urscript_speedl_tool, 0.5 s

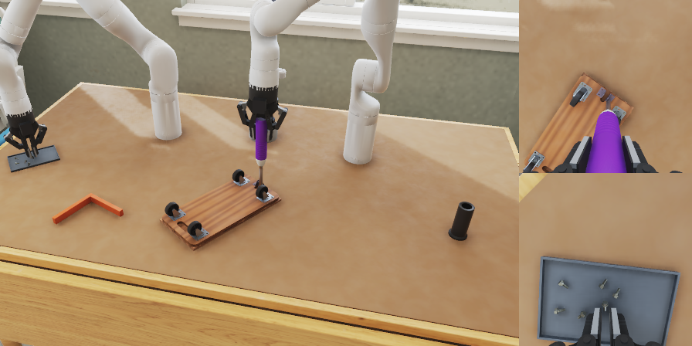R -727 829 1304, 0 100 0, 81 0 59, 8. L 8 660 1133, -4 100 -1, 97 4 -22, 36. Camera 868, 0 57 82, 100 0 0

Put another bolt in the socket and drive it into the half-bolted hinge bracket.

speedl(in_tool([-0.006, -0.001, 0.001, 0.00, 0.00, 0.02]), a=5) # right
rq_move(227) # right
speedl(in_tool([0.000, 0.002, -0.004, 0.00, 0.00, 0.00]), a=5) # left
rq_move(175) # left
